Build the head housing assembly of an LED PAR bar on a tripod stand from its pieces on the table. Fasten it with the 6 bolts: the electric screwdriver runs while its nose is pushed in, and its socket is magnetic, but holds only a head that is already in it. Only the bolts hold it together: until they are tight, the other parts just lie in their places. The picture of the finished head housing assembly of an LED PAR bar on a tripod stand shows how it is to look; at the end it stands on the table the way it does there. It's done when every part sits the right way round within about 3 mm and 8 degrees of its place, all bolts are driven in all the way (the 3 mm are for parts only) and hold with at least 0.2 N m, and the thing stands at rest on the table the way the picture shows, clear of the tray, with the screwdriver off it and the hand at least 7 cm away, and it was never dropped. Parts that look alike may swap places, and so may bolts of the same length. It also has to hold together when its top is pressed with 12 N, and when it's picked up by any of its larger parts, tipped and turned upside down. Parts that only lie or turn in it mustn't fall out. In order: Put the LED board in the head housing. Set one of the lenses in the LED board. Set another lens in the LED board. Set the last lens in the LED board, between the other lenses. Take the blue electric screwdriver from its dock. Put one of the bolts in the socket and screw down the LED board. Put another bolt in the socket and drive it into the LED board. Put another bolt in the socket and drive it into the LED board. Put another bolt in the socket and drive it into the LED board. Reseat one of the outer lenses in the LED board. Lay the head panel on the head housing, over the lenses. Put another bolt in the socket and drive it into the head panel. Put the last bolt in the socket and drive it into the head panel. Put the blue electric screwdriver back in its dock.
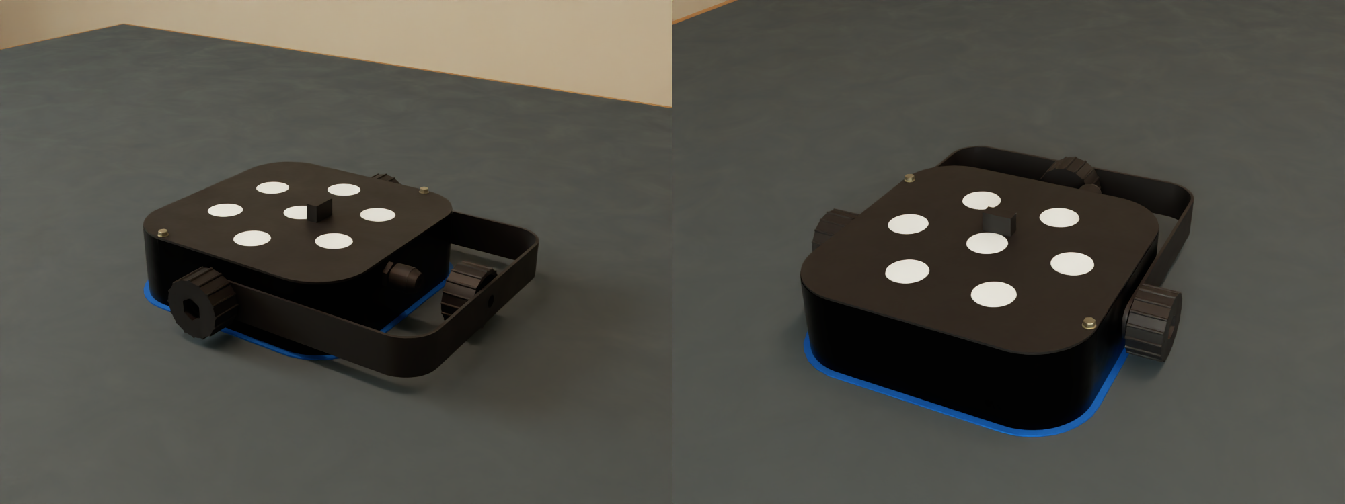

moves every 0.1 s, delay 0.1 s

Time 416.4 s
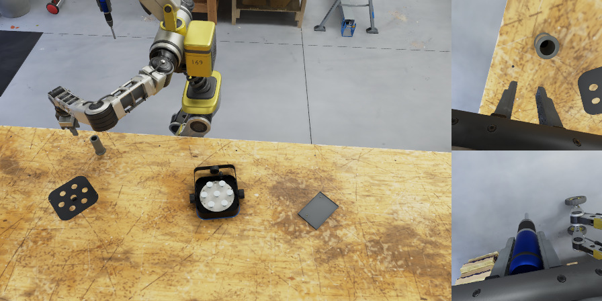C554 R343742648500600500599500489034e412691670 L337779473492600506514507401032e401705431

L503504447499488498500
L503506447499488498500
L502507448499488498500
L503508448499488498500
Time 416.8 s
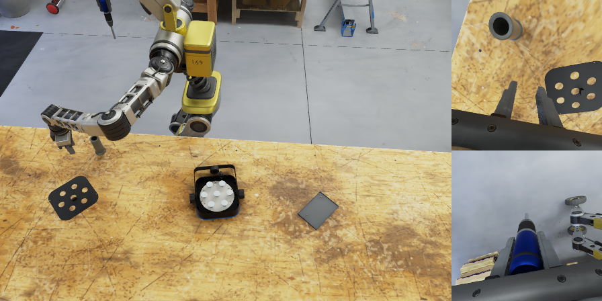C554 R343742648500600500599500489034e412691670 L339781451495600504531506405032e409709427

L503510448499488498500
L503515449498488498500
L503519452498488499500
L503525457499488499500
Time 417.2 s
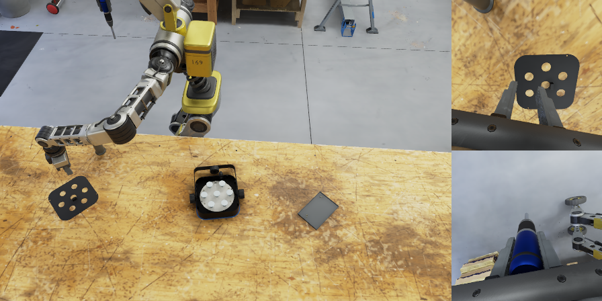C554 R343742648500600500599500489034e412691670 L340786428497600502548503412032e411711426

L502529462499488498500
L501530474499488498500
L500529487499490499500
L500524495499494500500
